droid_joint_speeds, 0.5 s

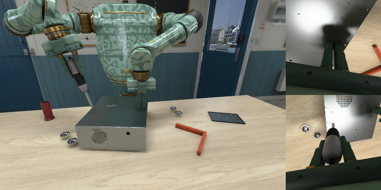R joints 83 51 -77 104 -119 101 21, 467 -205 272, -1 25 -97, 0 97 25, 31. L joints 91 11 -115 84 109 -74 96, 460 32 118, 0 -1 -100, -1 100 -1, 6. Torso joints 371. Base. Camera 981 -32 364, -93 13 -35, 14 99 -1

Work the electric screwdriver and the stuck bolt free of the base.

[0.00, 0.00, 0.00, 0.00, 0.00, 0.00, 0.00, 1.00, 0.01, 0.01, 0.00, 0.02, -0.01, 0.01, 0.01, 0.84, 0.000, 0.000, 0.000, 0.000]
